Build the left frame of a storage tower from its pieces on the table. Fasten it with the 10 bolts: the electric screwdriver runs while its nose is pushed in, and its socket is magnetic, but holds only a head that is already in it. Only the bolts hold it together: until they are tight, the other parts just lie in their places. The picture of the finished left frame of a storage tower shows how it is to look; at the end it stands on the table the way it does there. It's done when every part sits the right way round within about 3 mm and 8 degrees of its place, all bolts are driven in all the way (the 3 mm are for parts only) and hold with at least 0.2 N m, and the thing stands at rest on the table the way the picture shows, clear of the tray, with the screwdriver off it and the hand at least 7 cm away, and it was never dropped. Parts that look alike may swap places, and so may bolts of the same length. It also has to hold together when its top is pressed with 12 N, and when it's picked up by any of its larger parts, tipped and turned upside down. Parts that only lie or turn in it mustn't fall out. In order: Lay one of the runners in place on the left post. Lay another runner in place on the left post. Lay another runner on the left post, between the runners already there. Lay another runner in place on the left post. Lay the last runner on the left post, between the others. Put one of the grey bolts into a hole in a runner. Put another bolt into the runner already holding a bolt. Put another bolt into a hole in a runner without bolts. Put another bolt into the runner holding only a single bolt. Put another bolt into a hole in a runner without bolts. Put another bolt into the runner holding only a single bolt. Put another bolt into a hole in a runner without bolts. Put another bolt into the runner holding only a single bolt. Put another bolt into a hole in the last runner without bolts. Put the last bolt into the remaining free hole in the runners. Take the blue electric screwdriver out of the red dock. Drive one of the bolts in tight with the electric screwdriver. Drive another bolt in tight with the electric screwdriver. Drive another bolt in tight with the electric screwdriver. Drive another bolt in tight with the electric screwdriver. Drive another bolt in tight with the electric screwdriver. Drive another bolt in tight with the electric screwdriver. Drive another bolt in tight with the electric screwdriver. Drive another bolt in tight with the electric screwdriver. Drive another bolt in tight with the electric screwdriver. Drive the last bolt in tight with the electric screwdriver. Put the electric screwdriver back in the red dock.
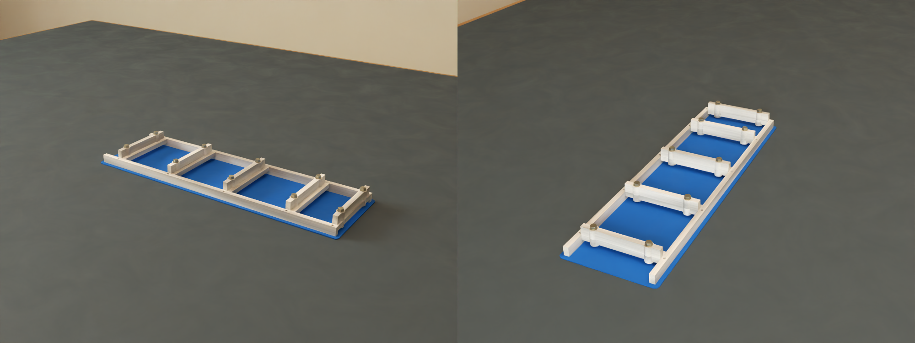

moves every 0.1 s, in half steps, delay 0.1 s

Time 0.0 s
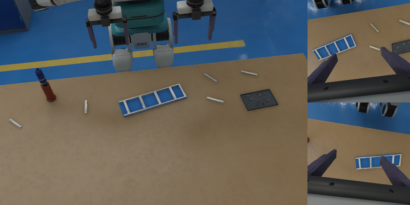C551 R436724509500600500600500510128e368678532 L523714499500600500600500510128e567669555

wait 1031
B500500499
R496500501500502500500 L494500497500502500500 B500500490
R481500504500504500500 L479500489500504500500 B500500475
R463500507500508500500 L458500481500508500500 B500500458
R452500512500512500500 L446500477500512500500 B500500445
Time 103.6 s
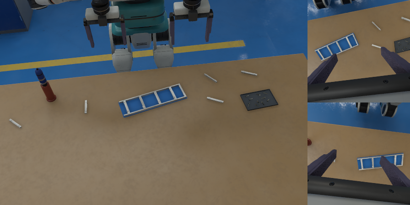C551 R431724511500600500600500505128e363678536 L517714496500600500600500505128e563669550

R456500517500512500500 L448500479500512498500 B500500438
R468500514500510500500 L459500487500510500500 B500500436
R483500508 L478500495 B500500440
R500498500 L502500500498500500500 B500500450
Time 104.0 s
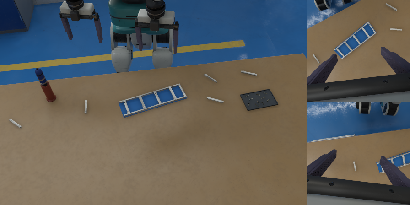C551 R404725522500600500598500478128e343679560 L483714485500600501598500478128e540668529

R517498490500496500500 L524500503498496500500 B500500465
R533500480500490500500 L546500504500490502500 B500500482
R542500473502486500500 L560500505500488502500 B505500495
R539500475502488500500 L558500507500488500500 B518500501
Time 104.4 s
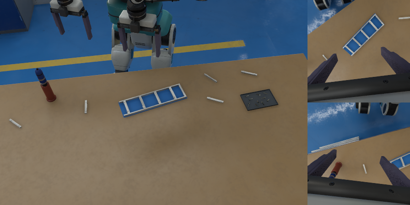C551 R397724526501600500596499471128e341679569 L474714484500600500596500472128e536669521

R527502481500492500500 L538502503500492500500 B534500501
R512506485 L516504498502496500500 B545500500
R503504492 B547500499
B540500499
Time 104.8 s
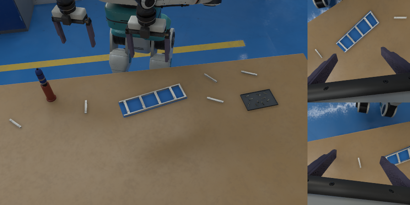C551 R399725508501600501597500476128e341679548 L478714470500600500597500477128e537670506

R502498502 L502498502 B525500500
B509500503
R508496501498496502500 L511496507498498500500 B501500514
R523498493498492502500 L529498510498492500500 B501500531
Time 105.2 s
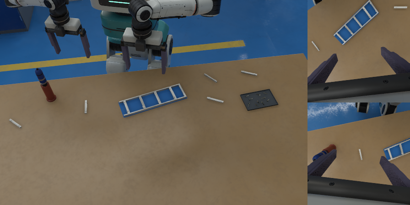C551 R397725498501600501597499476128e339679541 L476714460500600500597500477128e536670499

R539500479500490500500 L551502508500488500500e542500519 B505500547
R543502477502488500500 L557502511502488500500 B507500556
R536500486500490500500 L545500514500490500500 B508501556
L519500510500496500500 B507501549
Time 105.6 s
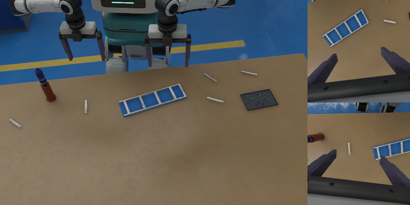C551 R416725487500600501600500497128e353678521 L501714466500600500600500497128e554670513

R494500501498502500500 L492498499500502500500 B505500535
R471500506500508500500 L466500486502508498500 B502499517
R452500510500512498500e459498521 L449500475500512498500
R452500510500512498500 L449500475500512500500
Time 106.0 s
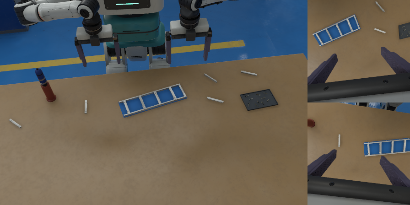C551 R428724482499600501600500507128e361678508 L514714470500600500600500507128e562670522

R471500508500508500500 L468498484500508500500
R491500505 L487500492
R498500502
hold
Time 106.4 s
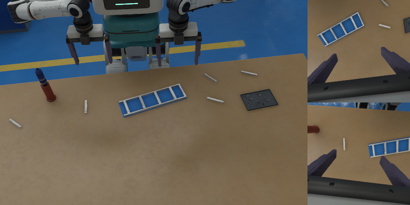C551 R421724484500600500600500501128e354678512 L506714466500600500600500501128e555669517

R498500500 L498500500
hold
hold
hold
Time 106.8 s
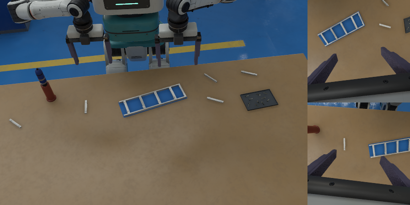C551 R420724484500600501600500501128e354678512 L506714466500600500600500501128e555669517

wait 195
L502502502500496500500
L505508507500492500500e509496509
L514524516500478500500
L523540527500462500494
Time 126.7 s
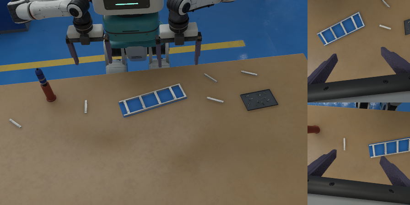C551 R420725484500600501600500501128e354678512 L507715467501600500600499506128e556669518

L536556537500448500500
L543566544500438500490
L546568548502434500500e557526547
L544568550502434500495
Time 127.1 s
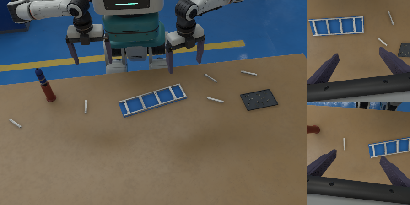C551 R420724484500600501600500501128e354678512 L515728475501600499589500547118e566674525

L544568550500432500500
L546570548502432500496
L548566548502432500500
L546562548500432500495
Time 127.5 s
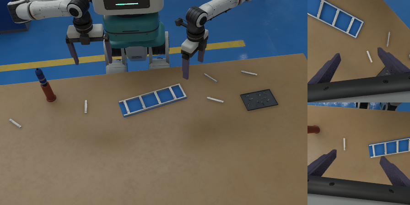C551 R420724484500600501600500501128e354678512 L526745488501600500548500588109e580683539

L544562550500432500500
L542566552500432500496e530530562
L540572553502432500500
L540574553502432500496
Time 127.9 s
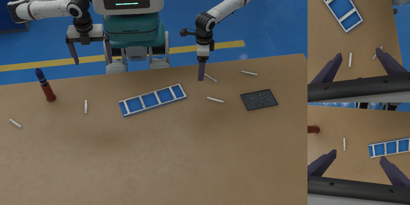C551 R420724484500600501600500501128e354678512 L535758497501600500504500600100e586689550

L542574554500432498500
L542570552500432498496
L541564545500436500500
L537560539500442500500
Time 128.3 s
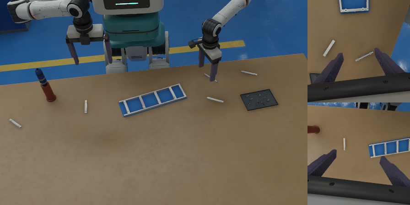C551 R420724484500600501600500501128e354678512 L544774509501600501454500589092e590696564

L530552530500456500500
L521544523500472500500
L511536511500486500500
L504530502
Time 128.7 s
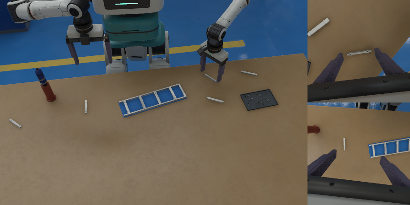C551 R420724484500600501600500501128e354678512 L550786515500600501429500571092e591700574

L500522498
L500516498
L500510500
hold
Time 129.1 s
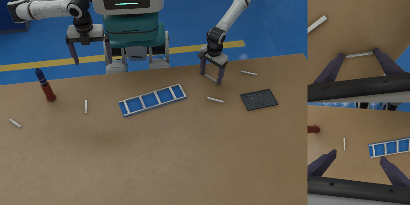C551 R420724484500600501600500501128e354678512 L550790515500600501429500571092e591700573

hold
hold
L500500500
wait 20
L500502500500498500482
hold
hold
